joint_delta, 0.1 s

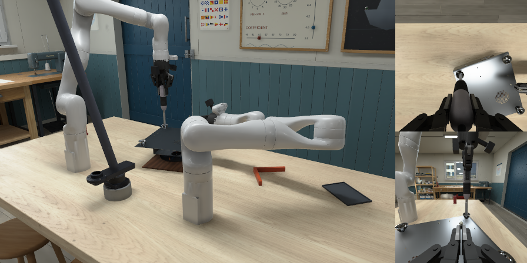R joints -44 94 -77 119 -5 15 107, 431 -23 189, 0 100 -9, 100 0 0, 2. L joints 0 19 -30 88 10 75 -31, 453 176 298, 0 0 -100, 0 -100 0, 31. Camera -679 -907 599, 75 58 -31, 61 -79 -2

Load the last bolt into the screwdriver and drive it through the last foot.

R500500500500500500500499 L501499500497501503499490
